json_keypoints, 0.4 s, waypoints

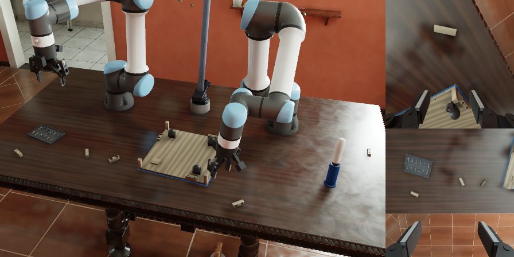R 538 -454 368, 0 0 -100, 0 100 0, 85. L 586 221 113, -12 -15 -98, 78 -62 0, 63. Camera 1724 401 1075, -80 -20 -56, -25 97 1
{"right": {"points": [537.6, -454.4, 487.5, 538.1, -507.1, 367.6, 538.1, -401.9, 367.5]}, "left": {"points": [600.4, 238.1, 230.9, 618.4, 195.0, 112.9, 553.5, 246.3, 113.3]}}

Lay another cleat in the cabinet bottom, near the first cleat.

{"right": {"points": [537.7, -454.8, 487.5, 538.1, -507.3, 367.5, 538.1, -402.0, 367.5]}, "left": {"points": [675.5, 323.8, 204.2, 668.3, 259.6, 95.0, 609.8, 318.1, 95.7]}}
